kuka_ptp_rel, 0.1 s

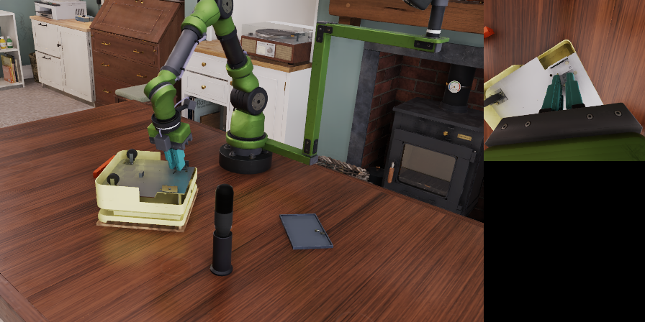R joints 8 23 20 108 -34 83 -24, 326 39 871, -31 -10 -95, -30 95 0, 11. Camera 1057 870 1362, -70 -59 -40, -66 75 5

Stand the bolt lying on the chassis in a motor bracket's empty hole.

PTP_REL {A1 -0.02, A2 0.12, A3 -0.02, A4 0.05, A5 0.03, A6 -0.20, A7 0.12}
GRIP(11.8)
